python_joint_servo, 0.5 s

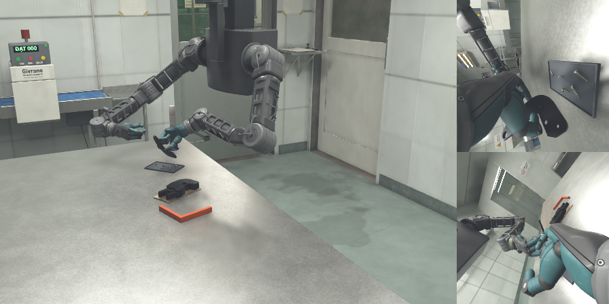R joints 34 43 -51 74 138 -102 -13, 364 -193 162, -95 30 -1, 30 95 -9, 29, tips 16 16 107, 16 78 107, 6 44 74, -10 40 66. L joints 28 28 -87 124 -25 -64 -6, 365 -56 95, 84 14 -53, -12 99 7, 17, tips 17 -25 107, 18 -68 107, 6 -45 63, -10 -43 55. Torso joints 357. Base. Camera 1299 1691 700, -57 -77 -30, -80 60 -1
right.servo_j([0.591, 0.751, -0.896, 1.283, 2.401, -1.782, -0.223])
right.gripper.move(0.029)
right.move_thumb(0.016, 0.016, 0.107)
right.move_index(0.016, 0.078, 0.107)
right.move_middle(0.006, 0.044, 0.074)
right.move_ring(-0.010, 0.040, 0.066)
left.servo_j([0.495, 0.490, -1.512, 2.158, -0.435, -1.124, -0.099])
left.gripper.move(0.017)
left.move_thumb(0.017, -0.025, 0.107)
left.move_index(0.018, -0.068, 0.107)
left.move_middle(0.006, -0.045, 0.063)
left.move_ring(-0.010, -0.043, 0.055)
torso.move(0.357)
base.move(0.000, 0.000, 0.000)

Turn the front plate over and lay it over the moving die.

right.servo_j([0.591, 0.750, -0.897, 1.283, 2.400, -1.782, -0.224])
right.move_index(0.016, 0.078, 0.108)
left.servo_j([0.532, 0.621, -1.332, 2.219, 0.040, -1.200, -0.123])
left.gripper.move(0.001)
left.move_thumb(0.016, -0.035, 0.104)
left.move_index(0.019, -0.057, 0.101)
left.move_middle(0.006, -0.044, 0.063)
